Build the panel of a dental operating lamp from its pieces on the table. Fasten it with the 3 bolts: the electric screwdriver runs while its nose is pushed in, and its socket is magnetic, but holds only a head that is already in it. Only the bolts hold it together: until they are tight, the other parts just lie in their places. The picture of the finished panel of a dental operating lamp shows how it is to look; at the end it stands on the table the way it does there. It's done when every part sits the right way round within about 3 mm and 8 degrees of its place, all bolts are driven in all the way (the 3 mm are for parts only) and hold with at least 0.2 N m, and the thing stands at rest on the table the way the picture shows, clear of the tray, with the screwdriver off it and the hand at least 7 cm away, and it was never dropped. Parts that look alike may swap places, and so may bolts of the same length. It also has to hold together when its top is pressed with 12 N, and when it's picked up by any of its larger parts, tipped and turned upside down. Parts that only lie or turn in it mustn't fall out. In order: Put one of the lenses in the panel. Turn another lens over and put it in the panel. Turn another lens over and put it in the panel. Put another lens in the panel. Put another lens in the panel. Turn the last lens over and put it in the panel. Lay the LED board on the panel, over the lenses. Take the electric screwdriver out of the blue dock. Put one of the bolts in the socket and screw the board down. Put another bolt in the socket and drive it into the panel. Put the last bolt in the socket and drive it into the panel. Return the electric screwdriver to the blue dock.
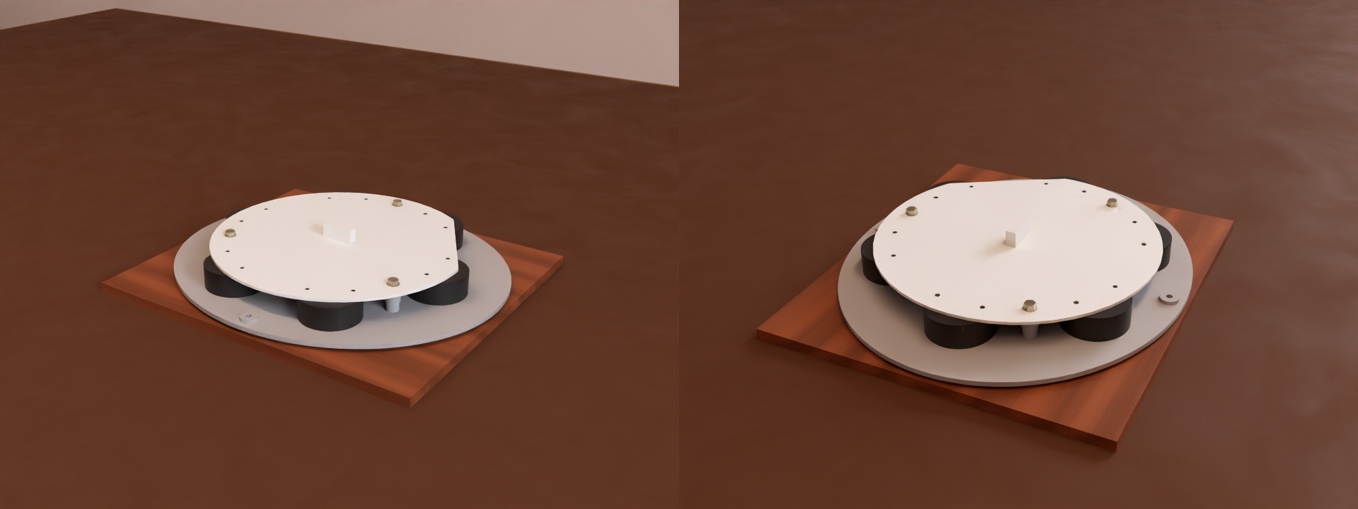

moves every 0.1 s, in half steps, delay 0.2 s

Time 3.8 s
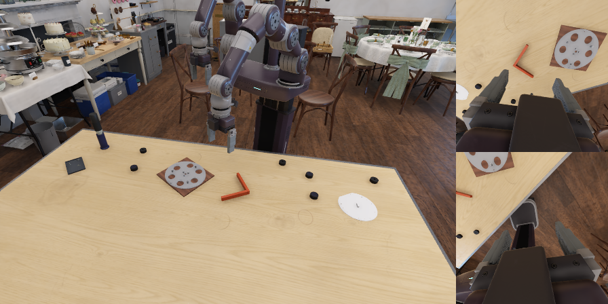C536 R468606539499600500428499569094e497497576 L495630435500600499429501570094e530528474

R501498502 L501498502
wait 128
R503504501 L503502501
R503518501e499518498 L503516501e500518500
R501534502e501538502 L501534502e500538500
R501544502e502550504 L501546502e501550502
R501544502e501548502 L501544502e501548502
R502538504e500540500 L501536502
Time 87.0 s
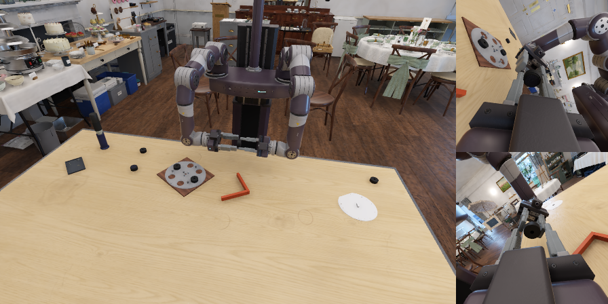C536 R514653473598500482483534408052e459585491 L516653473402500521511416553035e574586474

R501498502500500500475
L501498502500500500500
hold
R501498502
hold
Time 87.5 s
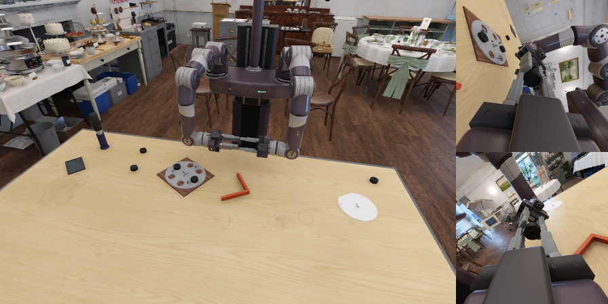C536 R515653473598500482483534408035e459585491 L516654473402499521511413548035e574587474

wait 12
L501498502500500500514
L501498502500500500513
hold
hold
hold
hold
L506498500
R499498503 L518498497497498499500
R491500499498502501500 L525500483491494495500
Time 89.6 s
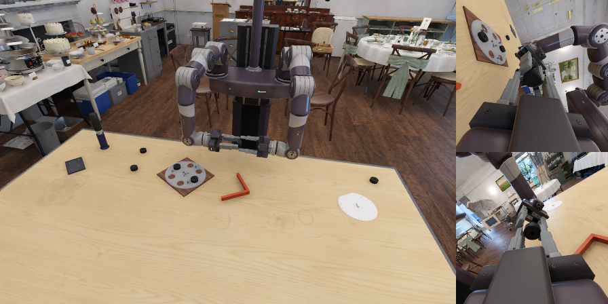C536 R515653473598500482483534407035e459585491 L516654473402499521511413548048e574586474

R478502494495506504500 L520502465479488491500
R464506476490512513500 L508506447466482486500
R454510448483524527500 L488510431454476478500
R448514422478534535500 L480512422447474472500
R443518411477538542500 L480512417446472469500
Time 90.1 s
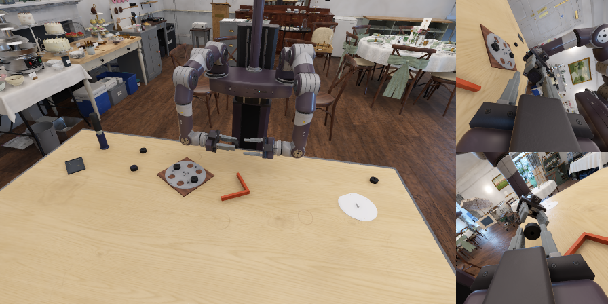C536 R509655469597505475475528407035e455583493 L520655464401510509498423564048e577581474

R436520410478540546500 L489512418448474465500
R426520412482542549500 L497512421451476460500
R416518418486540549500 L505512424453478455500
R406516427489540550500 L511512428455480450500
R398516434492540549500 L518512436460482445500
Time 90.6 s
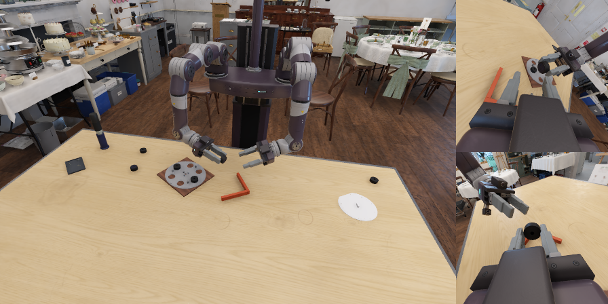C536 R495659448579528445444497418035e454576493 L516658444408533480467461586048e572573475

R394518445499538548500 L527514445464484441500
R391520457505538548500 L532514458472488438500
R388520467509538546500 L537514474479492435500
R386522481514538544500 L540514492489498433500
R384522497522540541500 L539516516500504433500
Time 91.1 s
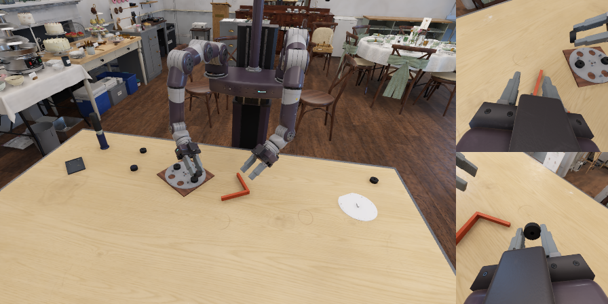C536 R468665431539551423428464440035e453569494 L522662428436560452449513585048e564563480

R387522515529540538500 L531516541511510434500
R397526533537540532500 L519516570523516442500
R419524541539536520500 L507514579529518455500
R455518538533526506500 L500510567526516469500
R479514533527518497500 L495506554520512481500
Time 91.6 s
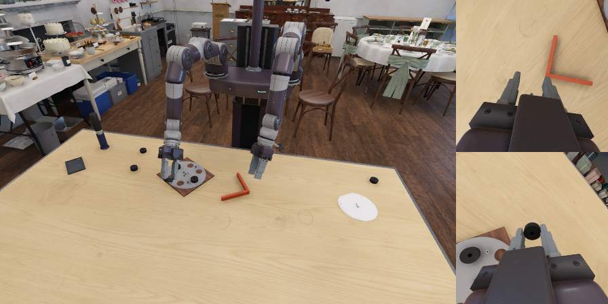C536 R436672432489574434426450456035e453565495 L530667436478589460473534590048e554553488

R489514531524514496500 L495506550518510486500
R491514530522512495500 L494506548519512488500
R495512528521512493500 L496506547517512489500e463480464
R501512528520510491500 L499506544516510491500
R507510527518510490500 L499504539512508493500
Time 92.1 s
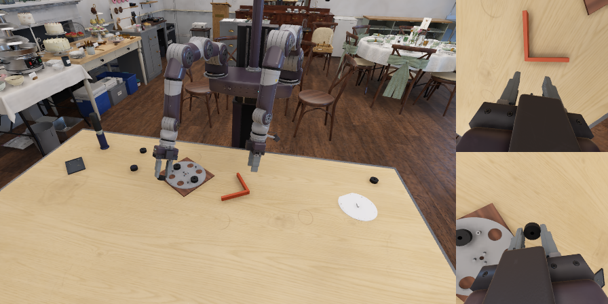C536 R430677440482587455418461457035e453564495 L529669449490597479489520597048e545547483

R510512528518510490500 L500506541513508495500
R508508525516508491500 L500502537513508495500
R507510527518508490500 L500502537515508494500
R510512533521510487500 L500502535515508494500
R518518549531518480500 L501502532513508495500
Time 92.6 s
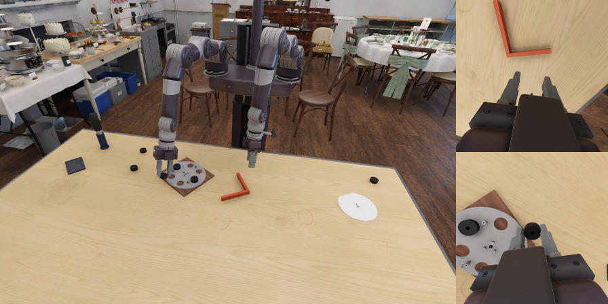C536 R431680447487595471412475459035e453565494 L528670459496599490497509600048e541546483

R523522560537520480500 L501500528509506496500
R518516549531516485500 L501500517506504498500
R511510530518510490500
R505502513
R504500505502500499500 L503498501
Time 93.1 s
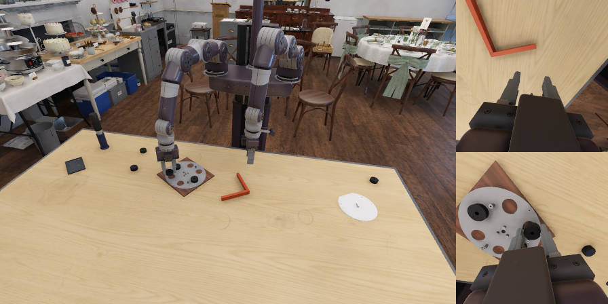C536 R434685458498600496405496468035e452568494 L528671465499600499503501600048e539547483

hold
hold
R501496502
hold
hold
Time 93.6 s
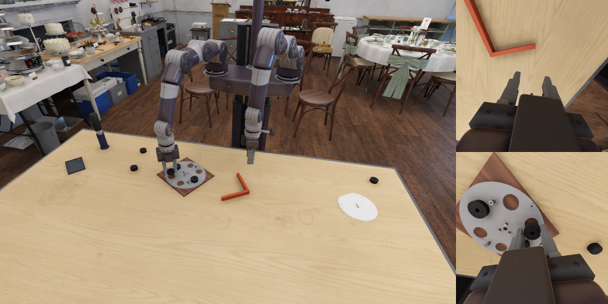C536 R435686459499600499405499470035e452569494 L528671465499600499503501600048e539547483

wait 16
R503500501
R503504501498502501500
R503508501494502502500
R503514501491502504500
R502516499489502505500
R504512500491500504500
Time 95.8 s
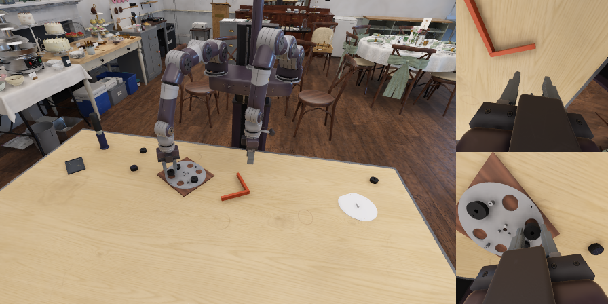C536 R435687459498600497404498471035e452570494 L528671465499600499503501600048e539547483

R504508500494500502500
R503504501
R501504502
R501502502
hold
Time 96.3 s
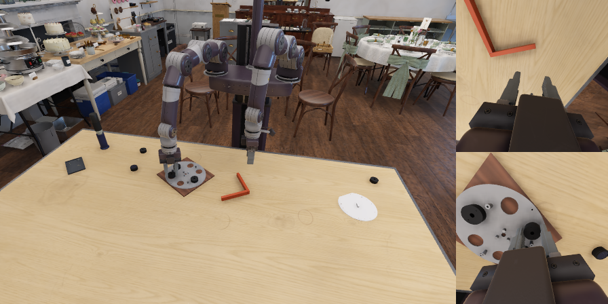C536 R436691459496600491404494471035e452572494 L528671465499600499503501600048e539547483

hold
R503500503
hold
R503502503
R503502503505500496500
R502504504510500493500
R501504502515500494500
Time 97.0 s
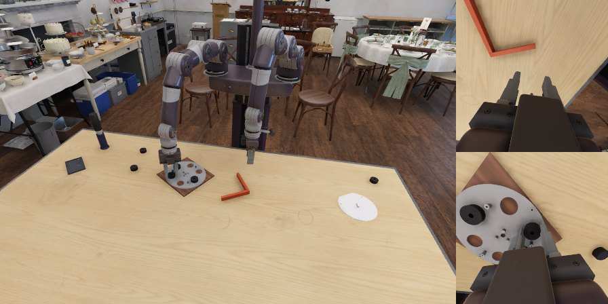C536 R436691459497600492404494471035e452572494 L528671465499600499503501600048e539547483

R501502502511500495500
hold
hold
hold
hold
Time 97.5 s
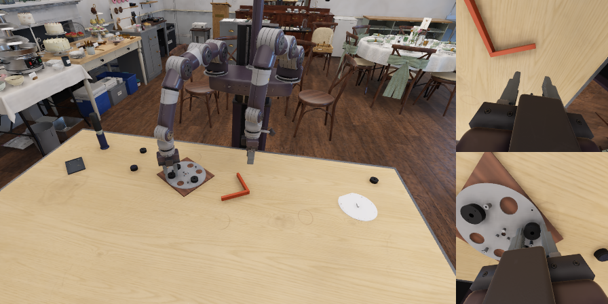C536 R435691459501600500404501471035e451576494 L528671465499600499503501600048e539547483

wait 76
R503500501500500500514
R503500501500500500509
R501500502
hold
hold
hold
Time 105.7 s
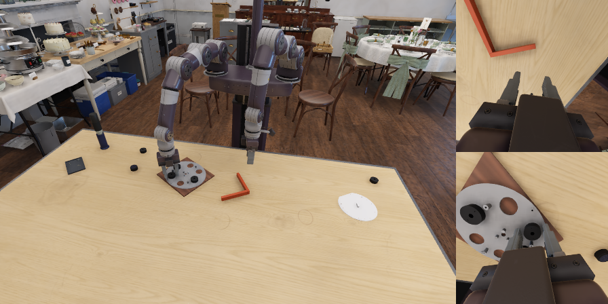C536 R435692459501600500404501471044e451576494 L528671465500600499503501600048e539547483

R503496501
R503486501
R501472502501500502508
R495456509
R486448519
R466458538500502500500
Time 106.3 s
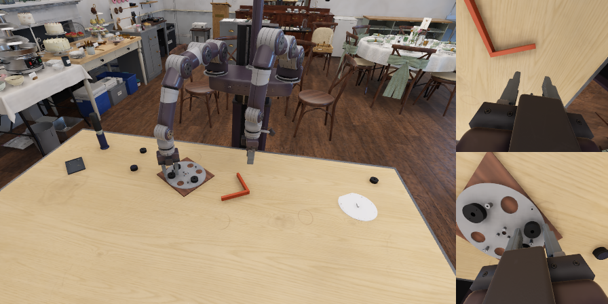C536 R435688459501600500404501471052e451571494 L528671465500600499503501600048e539547483

R449478559502504499500
R437494572502506499500
R431502577500506500500
R428506580501506502500
R428508580501506502500
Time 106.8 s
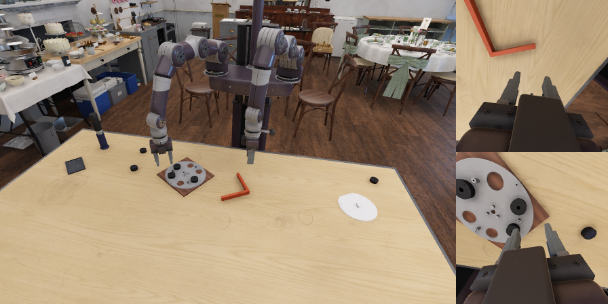C536 R425681470501600500404501474052e443563500 L528671465499600499503501600048e539547483

R429506580501506502500
R429506580501506502500
R428506580501506502500
R428508580501506502500
R431508577
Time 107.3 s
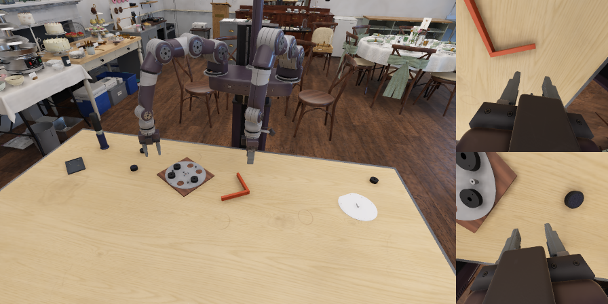C536 R404684493501600500402501479052e425564516 L528671465499600499503501600048e540547483

R435508573502504504500
R451506558502504504500
R468502537
R486500519501502502500
hold
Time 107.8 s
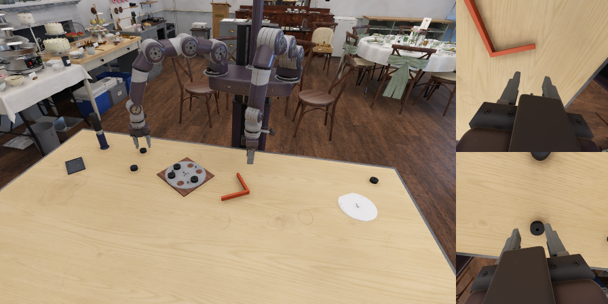C536 R388686510500600500401500483052e417567526 L528671465500600499503501600048e540547483

R501498502
hold
hold
hold
hold
hold
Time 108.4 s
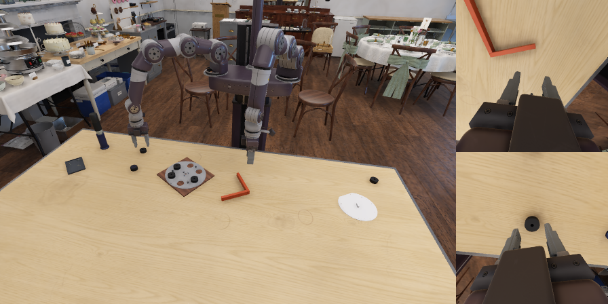C536 R386686512499600501401499484052e416568528 L528671465500600499503501600048e540547483

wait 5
R501498502500502500500
R501498502500508500500
R503500501500520500500
R502502499500536500500
R502502499500552500500
R502502499500560500500
R503504501500562500500
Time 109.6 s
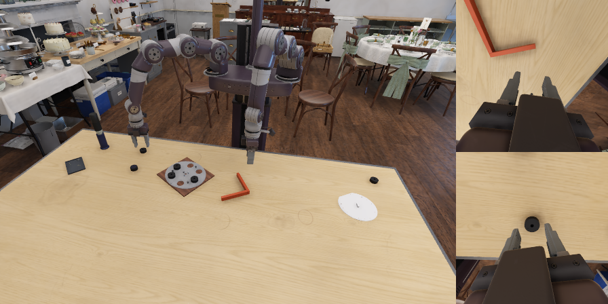C536 R386687512500600501400500504052e416569528 L528671465500600499503501600048e540547483

R503504501498562501500
R503504501498564501500
R500502500500564500500
R500502500500562500500
R502504499500558500500
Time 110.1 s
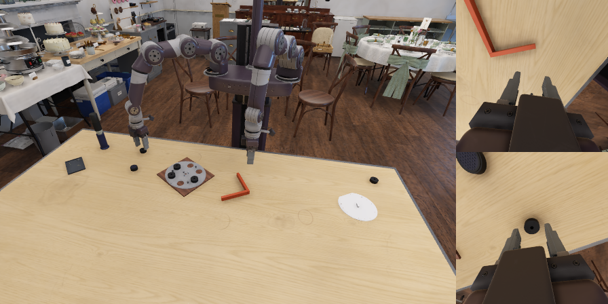C536 R386688512500600500415500553052e416570528 L528671465500600499503501600048e540547483

R503508501498554501500
R503512501498538501500
R503516501500522500500
R503514501
R503510501
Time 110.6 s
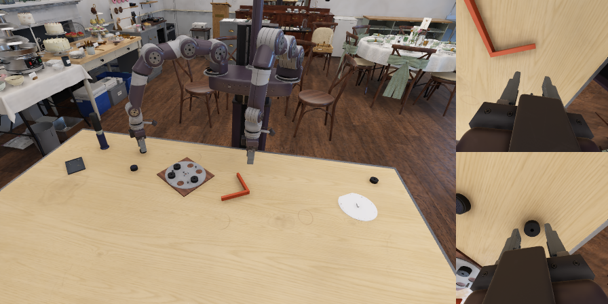C536 R386691512500600500452500588052e416574528 L528671465500600499503501600048e540547483

hold
R503500501498500501475
hold
hold
hold
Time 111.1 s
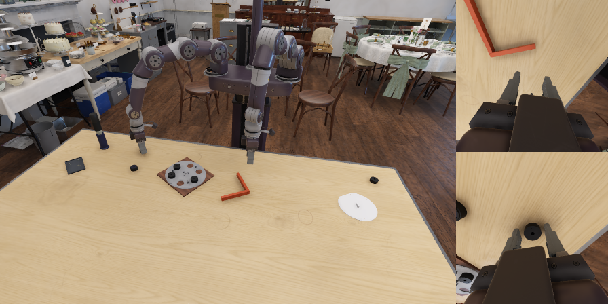C536 R386694511500600500454500589035e416575528 L528671465500600499503501600048e540547483

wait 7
R501496502
R501490502
R503480501
R503464501
R503454501
R501464502
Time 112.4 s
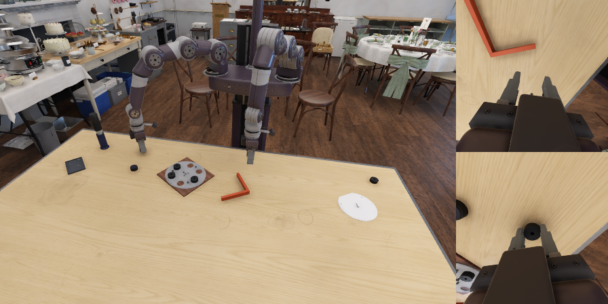C536 R386691511500600499454500589035e416571528 L528671465500600499503501600048e540547483

R501478502
hold
hold
R503498501
hold
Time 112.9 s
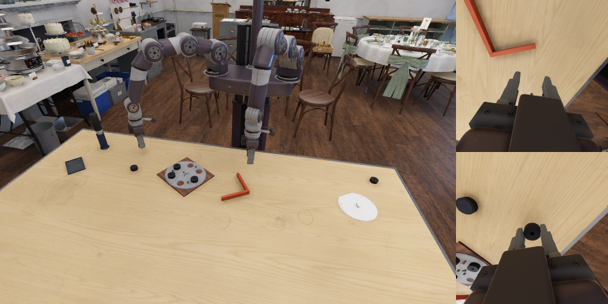C536 R386685512500600500454500589035e416567528 L528671465500600499503501600048e540547483

hold
B504500500
B514500500
B529500500
B541501500
B548501500
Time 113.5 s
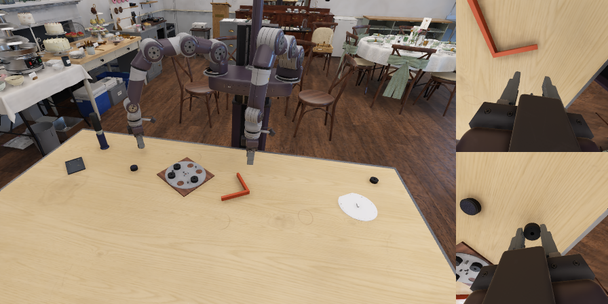C536 R385684507500600499454501589035e415567522 L527670460499600499503501600048e538547477

B550500501
B545500501
R502496506500500500500 B534501500
B519501500
hold
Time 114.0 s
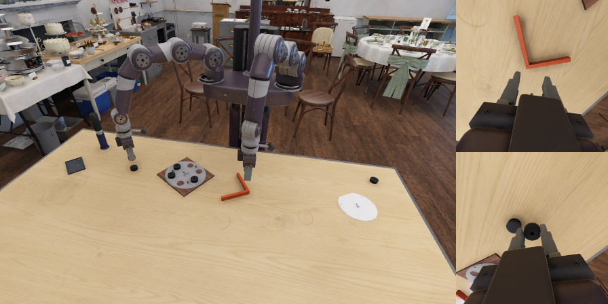C536 R380685483500600500454500589035e412567503 L523671437500600500503500600048e535547458

hold
hold
hold
hold
hold
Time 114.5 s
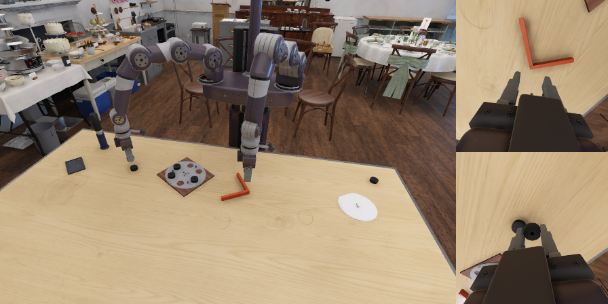C536 R380685481500600500454500589035e411567498 L523671435499600499503501600048e534547453

hold
hold
hold
hold
hold
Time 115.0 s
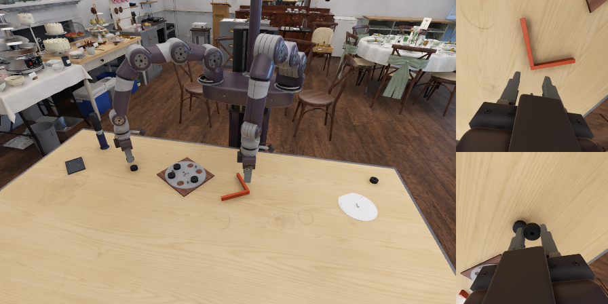C536 R380685481500600500454500589035e411567498 L523671435499600499503501600048e534547453

hold
L503498501500500500504
R508496499500502500500 L507498497500498500500
R519498494500506500500 L516500491500496500500
R543498479500512500500 L537504474500488500500
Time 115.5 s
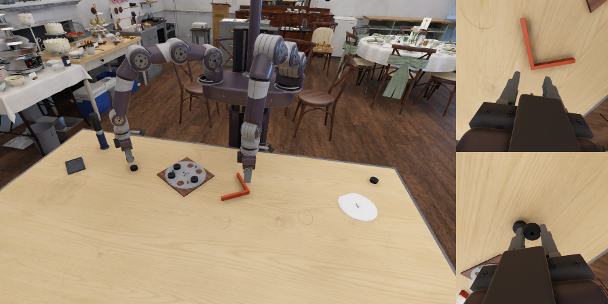C536 R380685481500600500454500589035e411567498 L523671435500600499503501600052e534547453

R570498466500520500500 L559506455500480500500
R591498457500524500500 L579506445498476501500
R600498454500528500500 L591508442498474501500
R602498453500530500500 L599508447500472500500
R602498453497530499500 L601508451500472500500
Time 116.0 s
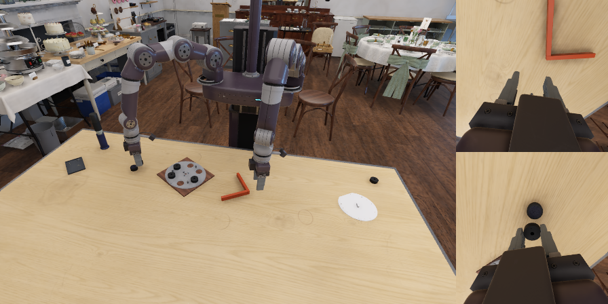C536 R399685472499600500472500596035e419563487 L539673423499600499485501599052e547550446

R602498453497530499500 L603508456499472498500
R603498450499530498500 L606510464499472498500
R605498449499530498500 L609510469497474499500
R605498449499530498500 L611510475497474499500
R599498452500530500500 L612508483499474498500
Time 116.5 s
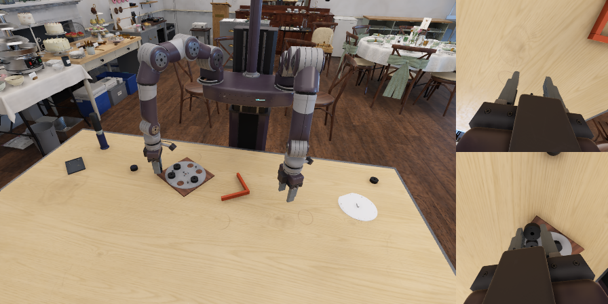C536 R423685460499600500496500600035e432560476 L563675413499600500463500593052e564553441

R593498454500528500500 L613508489499474498500
R576498464499522498500 L611508496499474498500
R549498477499514498500 L611506501499474498500
R524500490 L610506508499474498500
L610506514499474498500
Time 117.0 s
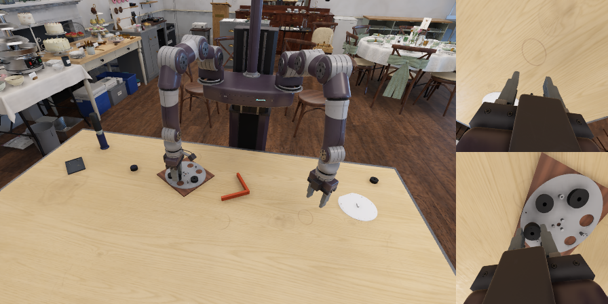C536 R447685448499600500521500598035e453560465 L596678409499600500440500580052e589559441

L609506521499474498500
R499498503500502500500 L609506526499474498500
L607508533499476498500
L605506538499476498500
L604506545501476497500
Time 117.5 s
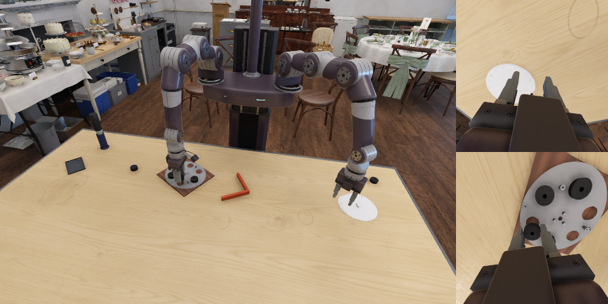C536 R448685447499600500522500598035e454560464 L625681415500600499423500564052e609563447

L601504549501474497500
L597504555499474498500
L595508560499476498500
L590508564501478497500
L587506567501476497500
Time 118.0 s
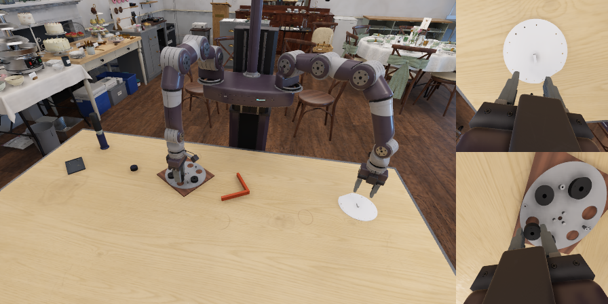C536 R448685447499600500522500598035e454560464 L649683426500600499412500547052e622567455

L583506573499476498500
L578506578499476498500
L573506580501478497500
L567504580501478497500
L550504566502484499500
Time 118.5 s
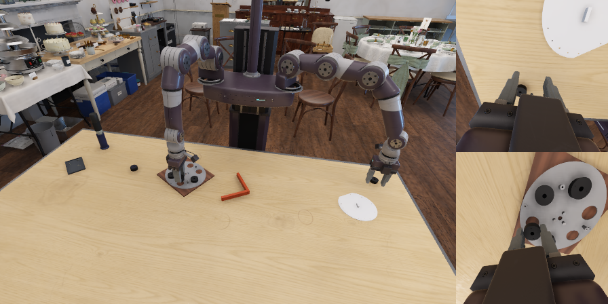C536 R448685447499600500522500598035e454560464 L673685447500600500403500526052e638572472

L531502543502490499500
L516500522499494498500
L506498508
hold
hold
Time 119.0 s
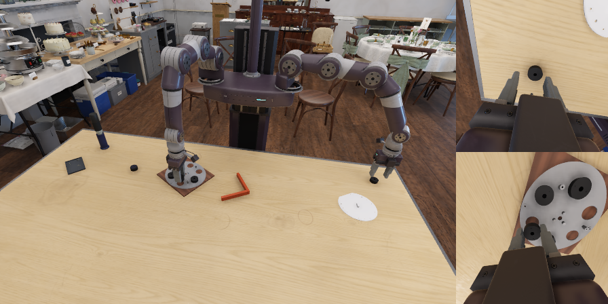C536 R448685447499600500522500598035e454560464 L681686457501600500401501517052e642574478

hold
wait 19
R498502501
R496506502504500498500
R495514504507500495500
R495520504508500494500
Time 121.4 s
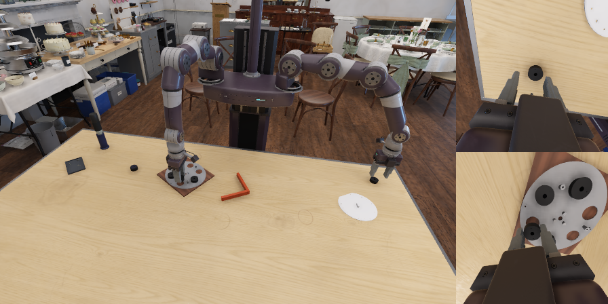C536 R448686447500600501522499598035e454561464 L681686457501600500401501517052e642574478

R495520504507500497500
R498516505506500498500
R498510505
R499506503
R498504501
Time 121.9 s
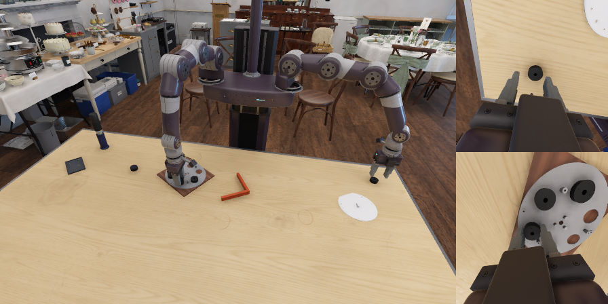C536 R447691448503600507522492597035e452567463 L681686457501600500401501517052e642574478

hold
R498502501
hold
hold
R496500502
